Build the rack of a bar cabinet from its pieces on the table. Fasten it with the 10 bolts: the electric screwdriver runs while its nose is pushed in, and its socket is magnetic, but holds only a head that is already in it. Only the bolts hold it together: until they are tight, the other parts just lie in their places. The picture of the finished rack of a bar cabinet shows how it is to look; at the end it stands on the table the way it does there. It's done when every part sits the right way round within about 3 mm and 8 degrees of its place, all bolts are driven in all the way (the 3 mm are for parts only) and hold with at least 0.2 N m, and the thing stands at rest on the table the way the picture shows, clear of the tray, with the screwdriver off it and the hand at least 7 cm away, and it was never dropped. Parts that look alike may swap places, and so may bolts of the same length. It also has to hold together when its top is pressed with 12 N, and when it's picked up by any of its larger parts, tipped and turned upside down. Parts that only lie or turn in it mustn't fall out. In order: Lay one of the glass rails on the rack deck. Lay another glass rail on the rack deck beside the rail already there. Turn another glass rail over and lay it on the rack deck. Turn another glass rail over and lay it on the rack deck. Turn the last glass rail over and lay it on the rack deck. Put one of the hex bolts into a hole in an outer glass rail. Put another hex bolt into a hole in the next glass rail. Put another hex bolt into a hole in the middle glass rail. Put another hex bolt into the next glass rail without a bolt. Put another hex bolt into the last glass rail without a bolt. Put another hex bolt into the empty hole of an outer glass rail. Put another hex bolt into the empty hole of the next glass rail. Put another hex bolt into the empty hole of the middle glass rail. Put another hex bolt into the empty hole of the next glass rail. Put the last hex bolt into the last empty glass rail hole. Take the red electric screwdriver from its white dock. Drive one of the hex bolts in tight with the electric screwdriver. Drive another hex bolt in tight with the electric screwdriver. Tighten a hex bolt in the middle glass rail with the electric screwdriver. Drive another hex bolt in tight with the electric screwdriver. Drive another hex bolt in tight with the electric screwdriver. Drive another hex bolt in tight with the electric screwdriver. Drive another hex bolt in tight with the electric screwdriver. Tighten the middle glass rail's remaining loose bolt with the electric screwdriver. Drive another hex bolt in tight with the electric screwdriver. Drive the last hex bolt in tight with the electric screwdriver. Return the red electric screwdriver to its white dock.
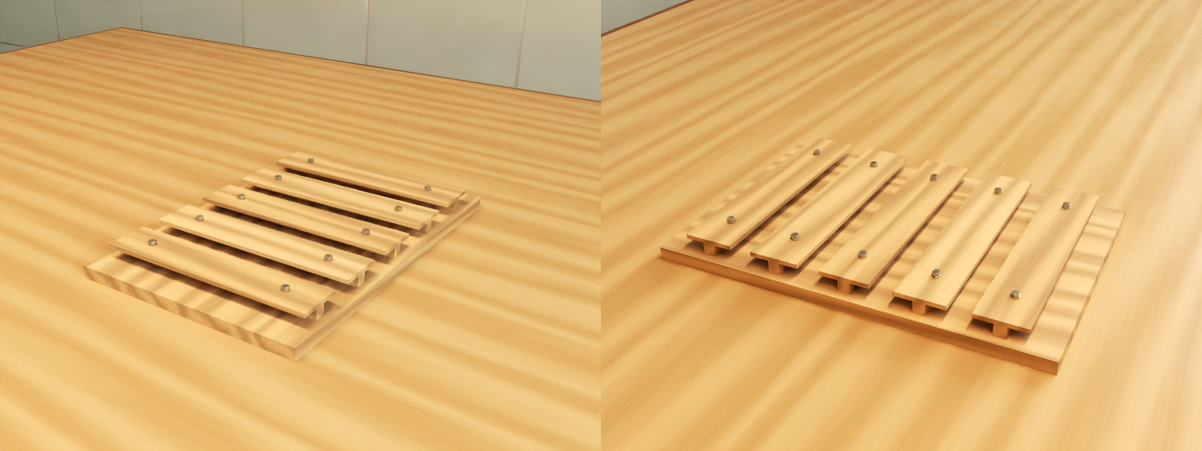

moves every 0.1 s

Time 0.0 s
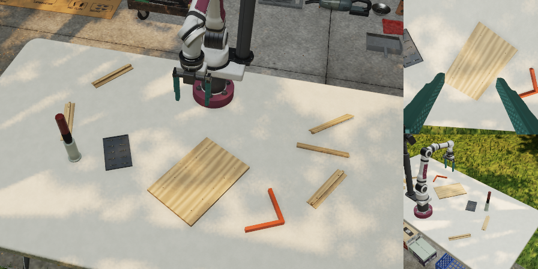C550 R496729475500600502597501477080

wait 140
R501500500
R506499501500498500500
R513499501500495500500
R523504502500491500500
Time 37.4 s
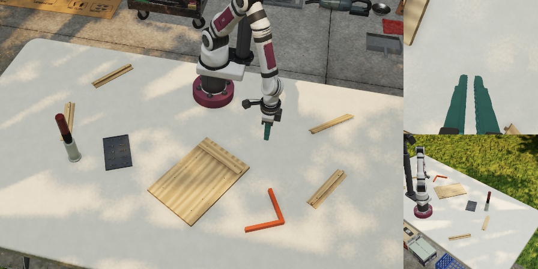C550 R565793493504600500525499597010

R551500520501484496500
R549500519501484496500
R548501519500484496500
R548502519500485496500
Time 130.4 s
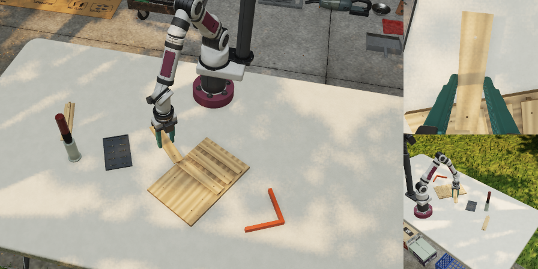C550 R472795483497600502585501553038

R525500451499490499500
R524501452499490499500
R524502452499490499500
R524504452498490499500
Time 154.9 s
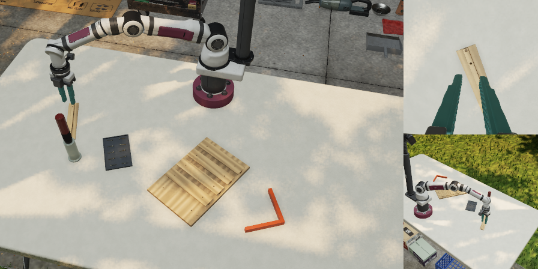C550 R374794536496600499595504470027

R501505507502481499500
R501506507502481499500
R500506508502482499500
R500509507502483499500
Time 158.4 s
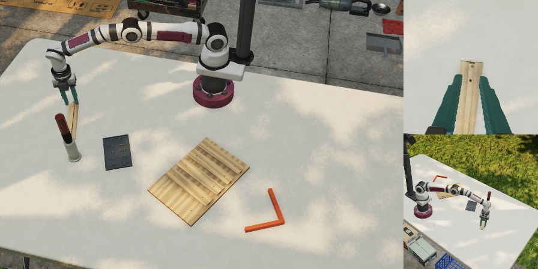C550 R374801540499600502599501511027

R500506501
R500509501
R500509501
R500508501
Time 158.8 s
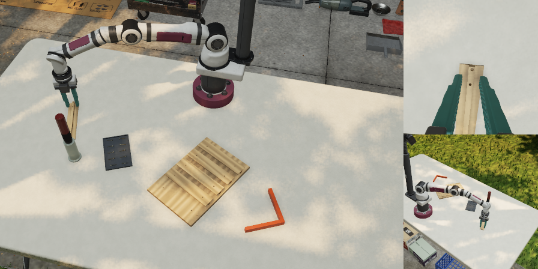C550 R374804541499600502599501511027

R500506501
R500504500
hold
R500500500
R500500500500500500474
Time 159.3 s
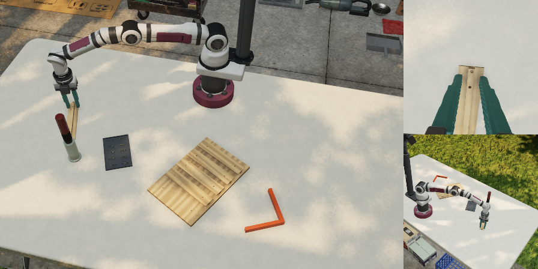C550 R375806541499600502599501511027

hold
R500500500
hold
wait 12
R500499500
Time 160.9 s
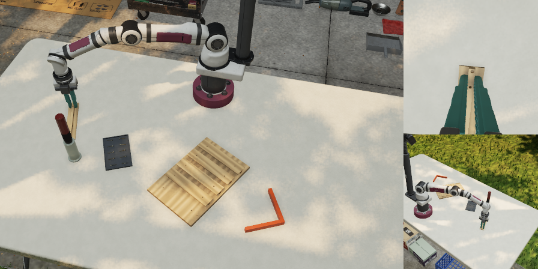C550 R375806541499600502599501511009

R501494501501500500500
R504488502502500499500
R512482507507499495500
R519478513512498492500
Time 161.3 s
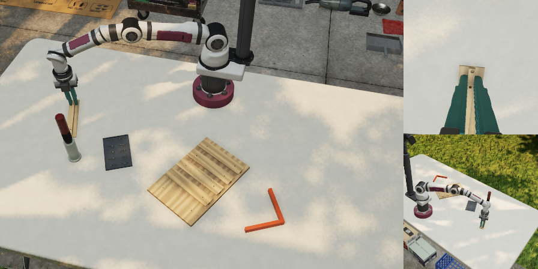C550 R377801542501600506599498512009

R524476517515497491500
R527476518517497490500
R526476519518498490500
R525475521519498491500
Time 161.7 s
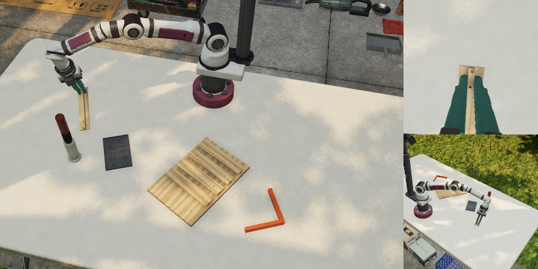C550 R386791549512595528598483513009

R523476522519498492500
R520476521520498493500
R517477521520498494500
R515478520521498495500
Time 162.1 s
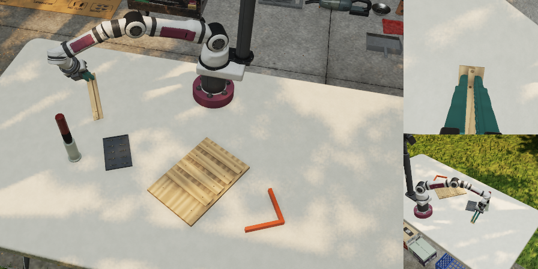C550 R394781557519583553595471511009

R513479518521497496500
R511480516521497497500
R509481514520497498500
R507481513520497500500
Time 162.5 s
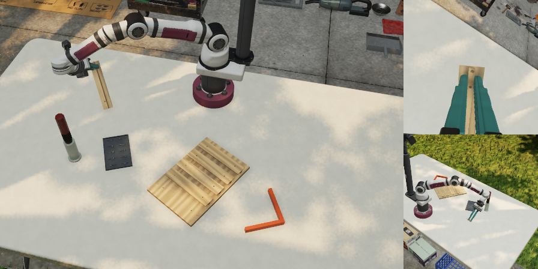C550 R399773564519564575594465506009

R504482511520496501500
R502484508520496502500
R501486505520495503500
R500488503519494504500
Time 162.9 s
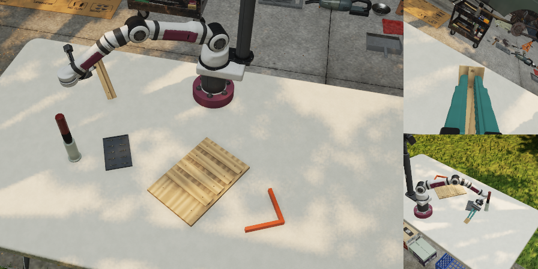C550 R400767567512541590595467502009

R499489500519494505500
R498491497518494506500
R497493495517493507500
R496495493516492508500
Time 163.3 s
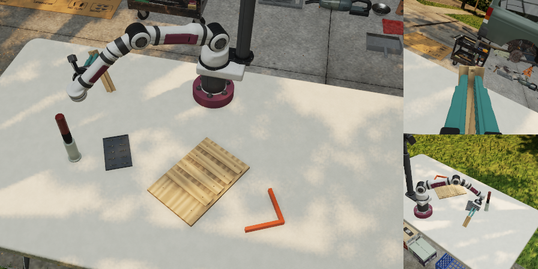C550 R399763566501516599597475503009

R495497490516492508500
R495499488515491509500
R495500486514490510500
R496502484513489510500
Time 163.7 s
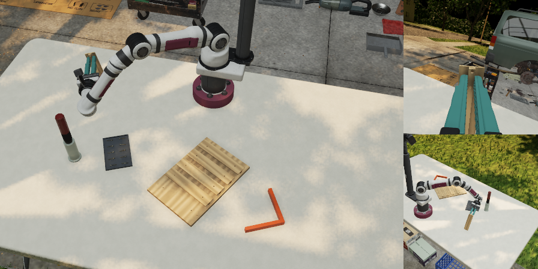C550 R398762561487494599598487512009

R496504483512489510500
R495505482511489510500
R496506485508491509500
R497506488506492507500
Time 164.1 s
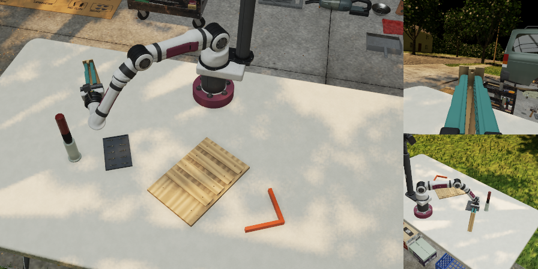C550 R396765554475476594597498525009

R498506493
R499506497501498501500
hold
hold
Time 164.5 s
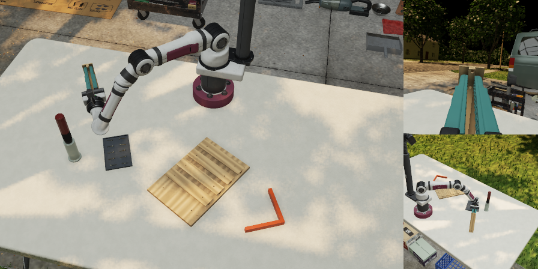C550 R395767552472473592596500530009

hold
hold
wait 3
R501501498499500500514
R502503492496500499505
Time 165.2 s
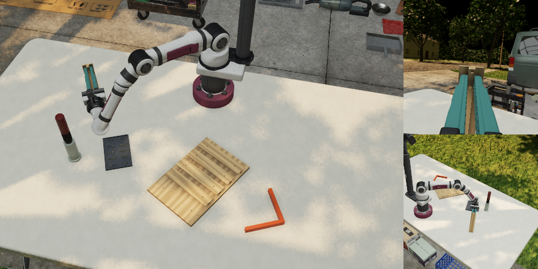C550 R396767552472473592596500529009

R504505483492500497500
R507509475487500496500
R508511471483500495500
R509514471482500495500
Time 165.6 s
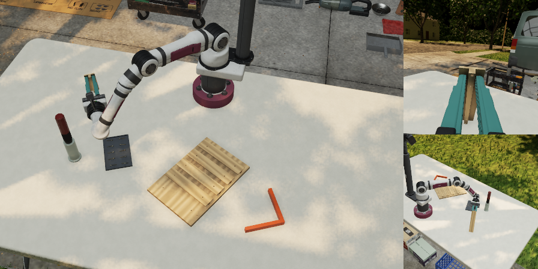C550 R399771541471494595596500530014

R509517471482500494500
R508519473482500494500
R507521474482500495500
R506523476482500495500
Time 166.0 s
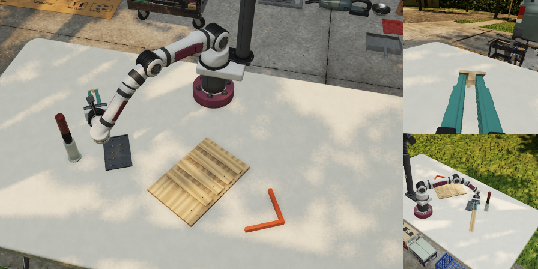C550 R402779530471520594596501530014

R506525478482500494500
R505527481482500494500
R505529482481500495500
R506531483481500495500
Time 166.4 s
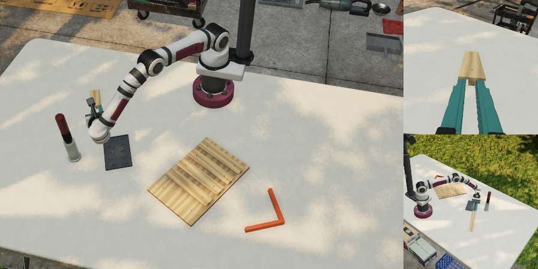C550 R404790522473545585596501529014

R506532484482500494500
R504531487483500494500
R503528490485500495500
R502521493489500497500
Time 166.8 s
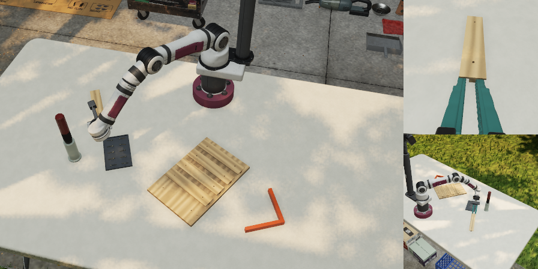C550 R406802517477564573596501529014

R502513494493500498500
R502506493496500499500
R502502492
R502500492
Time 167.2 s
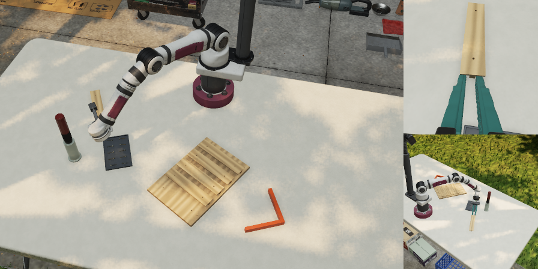C550 R407805514478568570596501529014

R502500492
R503500492
R502500493
hold
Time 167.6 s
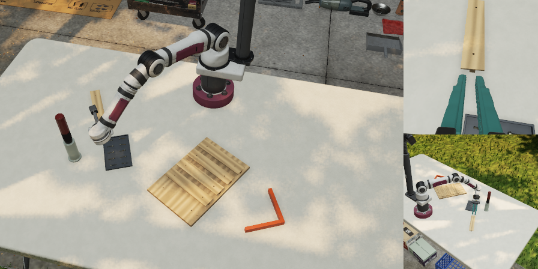C550 R408805511478568570596501529014

hold
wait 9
R500499500
R500493500
R500486502499500500500
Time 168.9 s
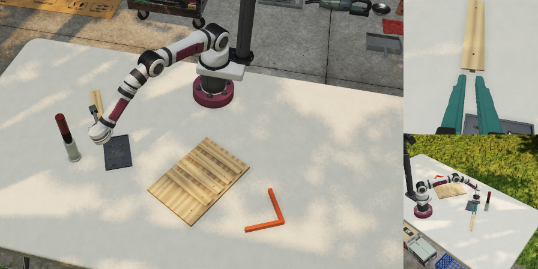C550 R408804511478568570596501529014

R498482507495500498500
R496481513490500496540
R495485518485500495500
R494490521482501495500
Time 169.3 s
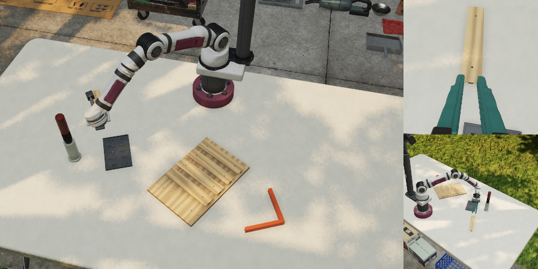C550 R406797516481578560596501529027

R493495522482501495500
R493498523482500494500
R494500523482500494500
R493501523481500494500
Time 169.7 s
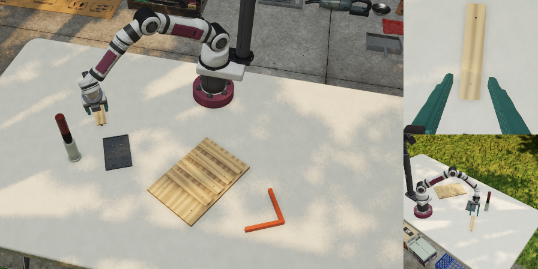C550 R403796526488592537596501529054

R493502523481500494500
R494504523482500494500
R494507521483500495500
R495510518485500495500
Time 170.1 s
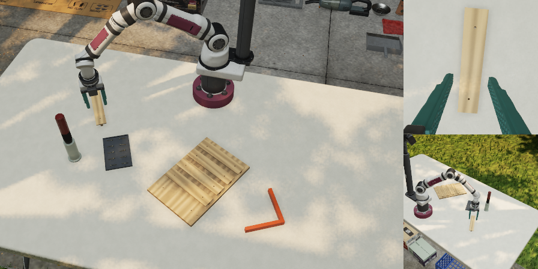C550 R400797535496599511596501528054

R496511512490500497500
R498511506
R500506502499500500500
R500502501
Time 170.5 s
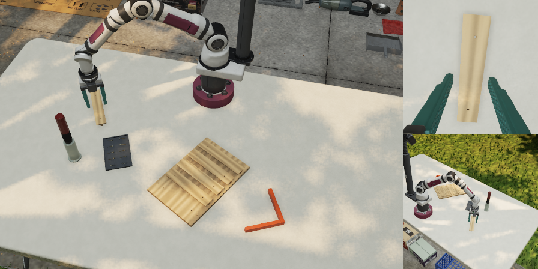C550 R399801539499600502596501528054

hold
hold
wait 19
R500501500
R500504500
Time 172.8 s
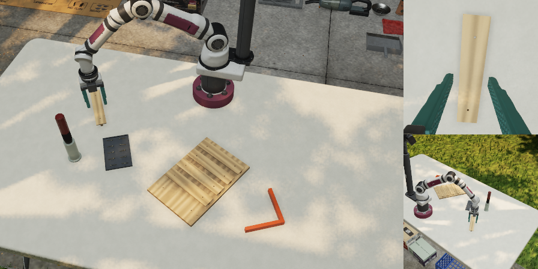C550 R399801539499600502596501528054

R500507500
R500508500
R500508500
R500506500
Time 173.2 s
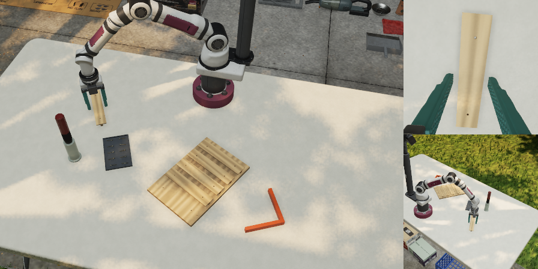C550 R399805539499600502596501528054

R501504500
R501502500
hold
R500500500500500500460
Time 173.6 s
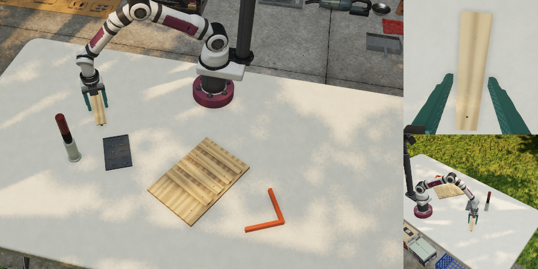C550 R400806539499600502596501528054

R500500500500500500460
R500500500500500500460
R500500500500500500460
R500500500500500500490
R500500500500500500490
R500500500500500500490
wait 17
R500499500
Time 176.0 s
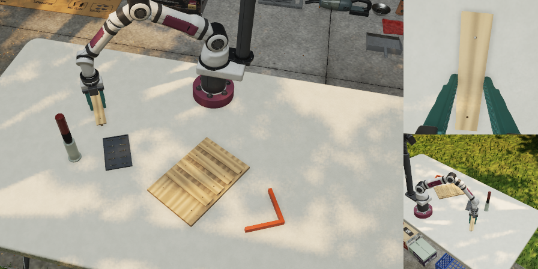C550 R400806539499600502596501528038

R500494498
R503488495
R511487486500498500500
R519488477500496500500
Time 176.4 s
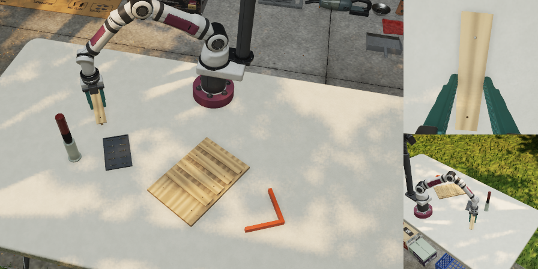C550 R401802536498600502596501529038

R526490468500495499500
R530491462499494499500
R533492459499494499500
R535494457500494499500
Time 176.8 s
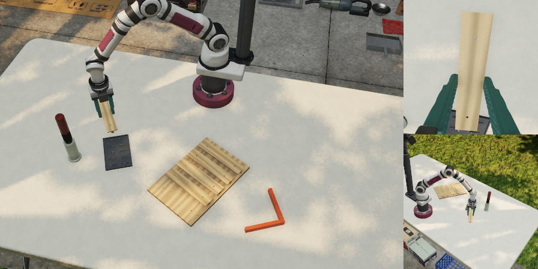C550 R413798522498600502593502537038

R535496456500493499500
R534497457499493499500
R534498457499494499500
R534499457499494499500
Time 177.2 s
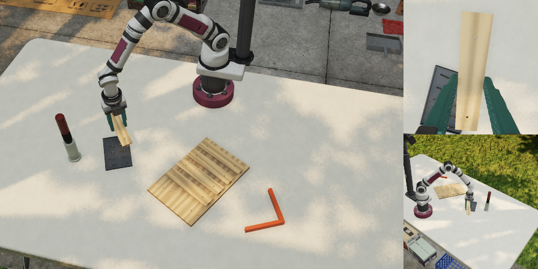C550 R427797504498600502589501545038

R534498458499494499500
R533497458499493499500
R534498457499493499500
R534499457499494499500
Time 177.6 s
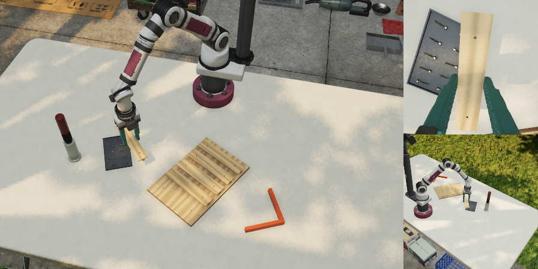C550 R441796486498600502584501554038

R534499458499494499500
R534499457499494499500
R535499457499493499500
R535499457499493499500
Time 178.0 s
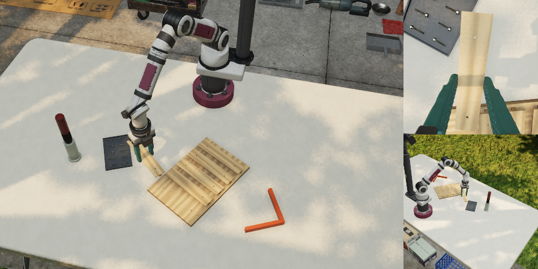C550 R455795468498600502579501561038

R534500458499494499500
R534500458499494500500
R534501458499494500500
R532502459498494499500
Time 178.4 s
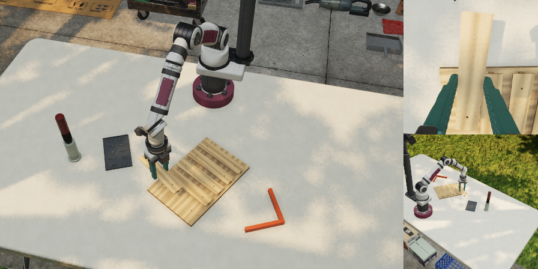C550 R469795451497600502574501568038

R529504462498494499500
R527505465499495499500
R522506472499496500500
R516507479499497500500
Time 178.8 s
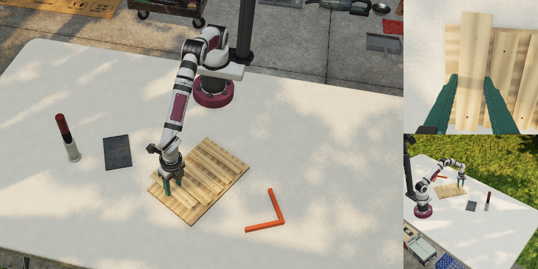C550 R480797437498600502569500573038

R509508487
R504509494499499499500
R501509498
R499509500
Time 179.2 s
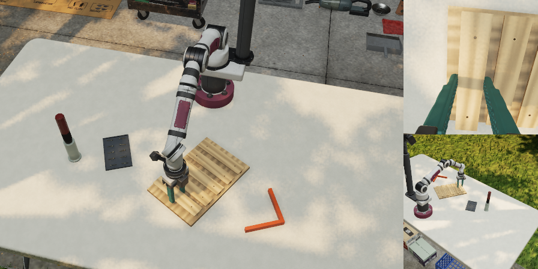C550 R482801434498600501567501574038

hold
hold
R500500500
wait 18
R500501500
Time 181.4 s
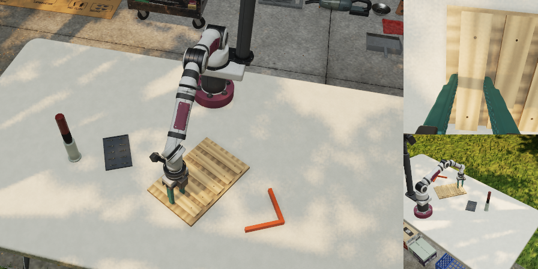C550 R482802434498600501567501574038

R499502500
R499503501
R499503501
R500503500
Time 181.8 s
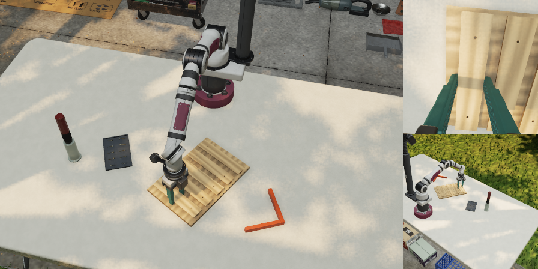C550 R482803434498600500567501574038

R500503500
R500503500
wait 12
R500502500
R500501500500500500514
R500501500500500500508
hold
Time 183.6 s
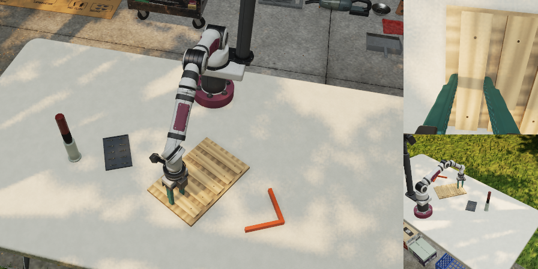C550 R482803434498600501567501574045

hold
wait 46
R500499500
R500493500
R499487501
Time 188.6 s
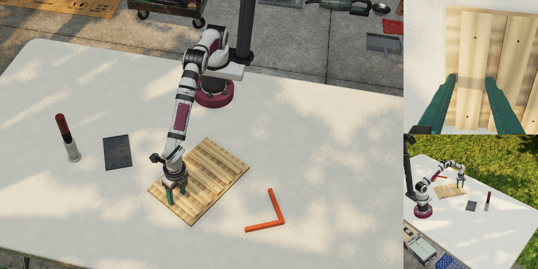C550 R482802434498600500567501574046

R494482505500497501500
R488481512501493502500
R480483521501489504500
R473485529501485505468
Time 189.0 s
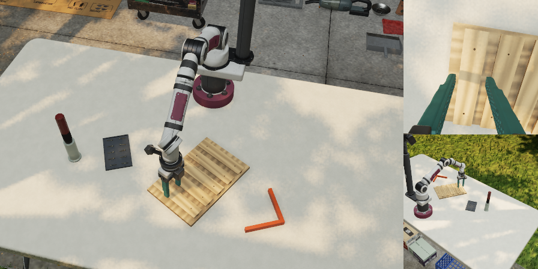C550 R479796437496600501562502578046

R470487534502482505500
R470489536503482505500
R470491537503482505500
R469492537502482506500
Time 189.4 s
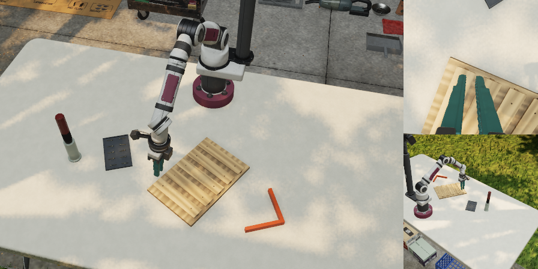C550 R465790453488599500537504593014

R468492537502482506500
R468492536503481506500
R468494536503481505500
R468496536502482505500
